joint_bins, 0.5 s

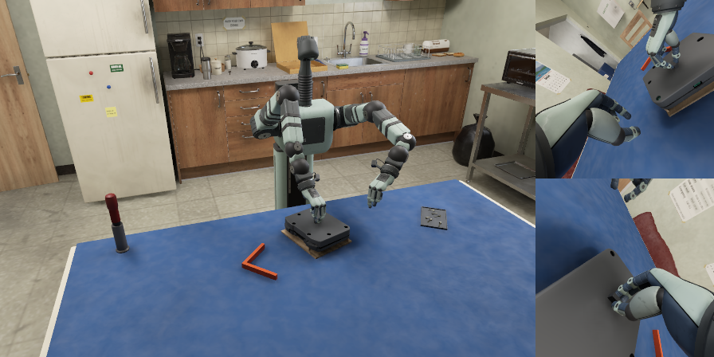R joints 135 -11 -7 99 -15 7 -8, 605 -148 838, 12 -6 -99, 95 31 9, 3, tips 13 30 104, 20 46 106, 6 47 105, -8 36 47. L joints 116 -5 -11 49 -54 -16 -13, 670 34 905, 13 -21 -97, -52 82 -24, 9, tips 13 -24 105, 13 -54 105, 5 -36 62, -8 -34 55. Torso joints 603. Base. Camera 1745 -623 1615, -87 22 -44, 26 96 -3

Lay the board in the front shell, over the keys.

126 130 128 127 126 129 128 0 127 128 128 128 128 128 128 128 128 128 128 128 128 128 128 128 128 128 128 29 128 128 128 128 128 128 128 128 128 128 128 128 128 128 128 128
